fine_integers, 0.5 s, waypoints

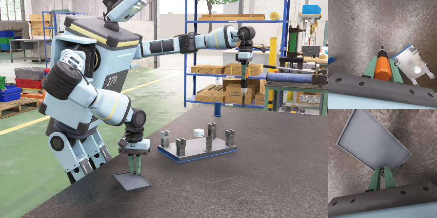R 324 -350 19, 1 0 -100, -100 -9 0, 12. L 676 263 309, 1 0 -100, -15 -99 0, 30. Base. Camera 789 -1570 558, -27 94 -22, 96 28 0
32420,-35010,1904,23178,-21204,110,1221,67553,26285,30931,31294,-2368,110,2991,0,0,0

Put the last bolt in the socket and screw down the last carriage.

32209,-35806,1807,23157,-21183,123,663,67538,26272,31035,31293,-2368,118,0,-6,-6,0
